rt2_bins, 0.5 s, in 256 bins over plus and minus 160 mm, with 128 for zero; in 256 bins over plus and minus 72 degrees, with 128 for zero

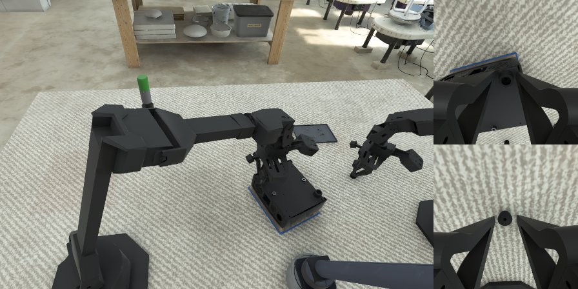R 275 -273 29, 0 -1 -100, 71 -70 0, 31. L 249 56 81, -1 1 -100, 100 1 -1, 29. Camera -121 261 625, 67 -13 -73, -14 -99 5

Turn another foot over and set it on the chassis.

0 128 128 117 128 128 128 178 126 130 152 124 127 127 108
